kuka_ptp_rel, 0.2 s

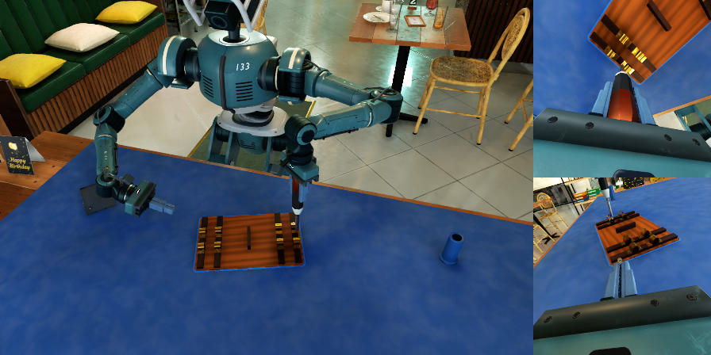R joints 52 39 -67 77 -43 59 -91, 490 -58 822, -8 95 -30, 99 10 3, 2. L joints 94 68 -86 109 -86 97 2, 421 326 928, 0 0 -100, -64 -77 0, 31. Torso joints 313. Base. Camera 1201 518 1663, -72 -26 -64, -32 95 -3

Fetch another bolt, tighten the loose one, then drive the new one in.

R: GRIP(0.0)
L: PTP_REL {A1 0.02, A2 0.47, A3 0.11, A4 0.19, A5 0.02, A6 0.12, A7 -0.28}
L: GRIP(0.0)
